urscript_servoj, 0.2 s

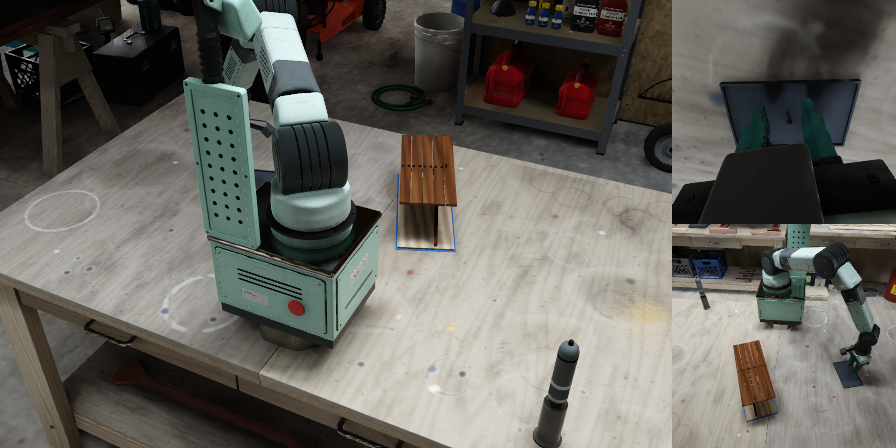R joints -40 64 14 84 -24 36 -48, 363 378 40, 1 -3 -100, 91 42 -1, 34. Camera -927 -554 1003, 72 37 -58, 45 -89 -1
servoj([-0.6935, 1.1121, 0.2469, 1.4715, -0.4223, 0.6296, -0.8436])
rq_move(163)

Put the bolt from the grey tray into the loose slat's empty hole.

servoj([-0.6989, 1.1161, 0.2441, 1.4738, -0.4319, 0.6136, -0.8482])
rq_move(229)
